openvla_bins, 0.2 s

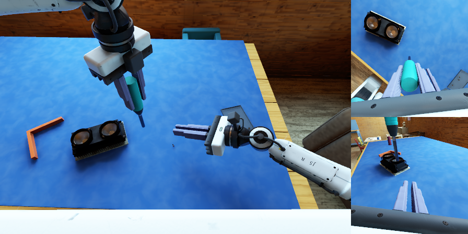R 9 46 592, -87 -6 48, 40 -64 65, 10. L -107 -46 455, 0 56 83, 61 -66 44, 33. Base. Head 0 56. Camera 605, 0 -56 -83

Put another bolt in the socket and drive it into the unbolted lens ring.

145 126 136 79 148 142 21 97 133 128 128 146 157 1 128 128 128 128 128
